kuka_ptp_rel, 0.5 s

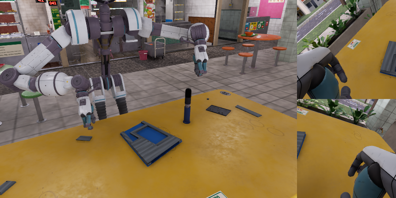R joints 27 59 -40 133 13 -77 84, 517 -247 859, 9 14 -99, 93 -37 3, 27, tips 24 26 133, 25 91 135, 9 55 93. L joints 62 72 -40 117 70 -66 20, 644 360 1090, 0 1 -100, -94 34 0, 2, tips 24 -42 134, 26 -75 136, 9 -54 92. Torso joints 520. Base. Camera 1529 -367 1458, -83 38 -42, 43 90 -3

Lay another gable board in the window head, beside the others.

R: PTP_REL {A1 -8.49, A2 2.11, A3 1.07, A4 0.28, A5 -7.44, A6 -1.70, A7 12.32}
R: GRIP(26.5)
L: GRIP(2.9)
